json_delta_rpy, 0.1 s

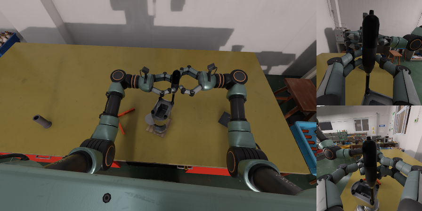R 527 -37 364, -10 99 0, 99 10 0, 46, tips 0 -32 130, 12 31 131, -12 31 131. L 529 -18 332, -4 -100 0, -100 4 -1, 26, tips 0 21 145, 12 -22 146, -12 -22 146. Base. Camera 125 7 799, 54 5 -84, 10 -100 0

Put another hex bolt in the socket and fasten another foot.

{"right": {"position": {"x": 0.7, "y": -6.1, "z": 0.6}, "grip": 0.38}, "left": {"position": {"x": 0.1, "y": -0.2, "z": 4.3}, "grip": 0.09}}
